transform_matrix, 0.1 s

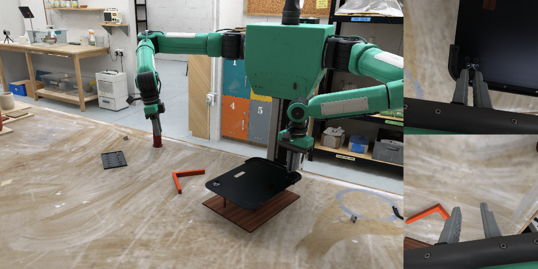R 488 -377 151, -7 16 -98, -89 -46 -1, 30. L 445 170 117, 0 0 -100, -26 -96 0, 8. Base. Camera 1474 408 650, -80 -47 -38, -51 86 1
right matrix: 0.459 -0.886 -0.071 0.488 -0.871 -0.464 0.160 -0.377 -0.174 -0.012 -0.985 0.151; gripper: 0.030
left matrix: 0.965 -0.264 0.002 0.445 -0.264 -0.965 0.001 0.170 0.002 -0.002 -1.000 0.117; gripper: 0.008
base: 0.000 0.000 0.000

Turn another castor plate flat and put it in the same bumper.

right matrix: 0.358 -0.931 -0.072 0.467 -0.912 -0.365 0.187 -0.426 -0.200 -0.001 -0.980 0.152
left matrix: 0.965 -0.261 0.004 0.444 -0.261 -0.965 0.000 0.170 0.004 -0.001 -1.000 0.117
